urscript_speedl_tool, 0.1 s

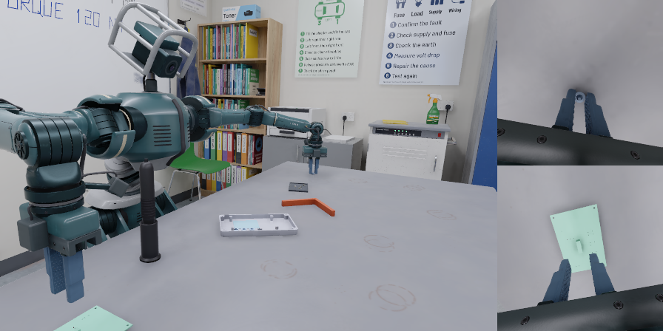R -252 276 420, 0 100 0, 86 0 -50, 28. L 323 363 1556, 0 100 0, 100 0 6, 15. Base. Camera 379, 1 22 98, 100 -2 0

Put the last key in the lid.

speedl(in_tool([0.000, 0.000, 0.000, 0.00, 0.00, 0.00]), a=5) # right
rq_move(189) # right
speedl(in_tool([0.000, 0.000, 0.000, 0.00, 0.00, 0.00]), a=5) # left
rq_move(254) # left
set_base([0.000, 0.000, 0.00])
